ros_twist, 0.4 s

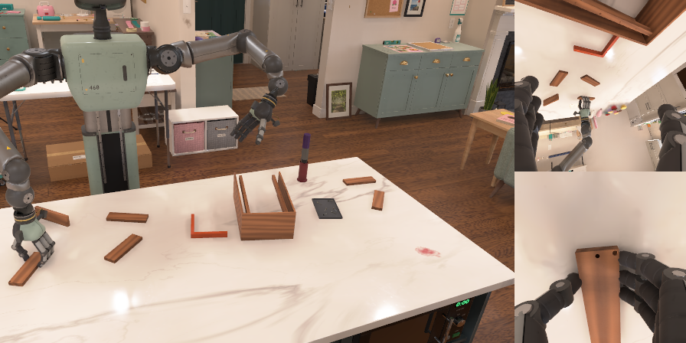R 565 -319 778, 1 1 -100, 46 89 2, 39, tips 0 -29 144, 23 27 146, 0 28 146, -23 28 146. L 468 448 1069, 29 -62 -73, 96 18 23, 126, tips 0 76 145, 23 -74 147, 0 -74 147, -23 -74 147. Base. Camera 1889 -147 1729, -81 37 -46, 39 92 5

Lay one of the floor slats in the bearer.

right_twist: {linear: {x: 0.000, y: 0.001, z: 0.000}, angular: {x: 0.00, y: 0.00, z: 0.00}}
right_gripper: {position: 0.024}
right_thumb: {thumb_x: 0.000, thumb_y: 0.000, thumb_z: 0.000}
right_index: {index_x: 0.000, index_y: 0.000, index_z: 0.000}
right_middle: {middle_x: 0.000, middle_y: 0.000, middle_z: 0.000}
right_ring: {ring_x: 0.000, ring_y: 0.000, ring_z: 0.000}
left_twist: {linear: {x: 0.043, y: -0.253, z: -0.059}, angular: {x: -1.10, y: 0.20, z: -0.06}}
left_gripper: {position: 0.126}
left_thumb: {thumb_x: 0.000, thumb_y: 0.000, thumb_z: 0.000}
left_index: {index_x: 0.000, index_y: 0.000, index_z: 0.000}
left_middle: {middle_x: 0.000, middle_y: 0.000, middle_z: 0.000}
left_ring: {ring_x: 0.000, ring_y: 0.000, ring_z: 0.000}
cmd_vel: {linear: {x: 0.000, y: 0.000}, angular: {z: 0.000}}
